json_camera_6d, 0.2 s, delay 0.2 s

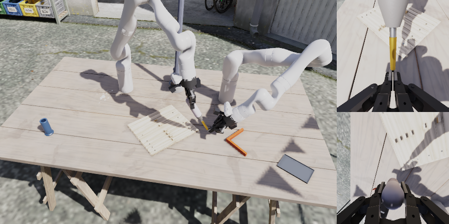R 111 -45 1209, 15 83 54, -18 -51 84, 35. L 232 90 1306, -66 48 58, 16 -67 73, 2. Camera 1017, 0 -73 -68
{"right": {"position": [0.111, -0.045, 1.209], "rotation": [-0.971, 0.227, -0.076, -0.184, -0.510, 0.840], "gripper": 0.035}, "left": {"position": [0.232, 0.090, 1.306], "rotation": [-0.735, -0.571, -0.366, 0.158, -0.669, 0.726], "gripper": 0.002}}

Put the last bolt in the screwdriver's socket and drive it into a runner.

{"right": {"position": [0.112, -0.045, 1.208], "rotation": [-0.988, 0.152, 0.035, -0.059, -0.575, 0.816], "gripper": 0.025}, "left": {"position": [0.233, 0.090, 1.305], "rotation": [-0.733, -0.572, -0.369, 0.159, -0.671, 0.724], "gripper": 0.000}}
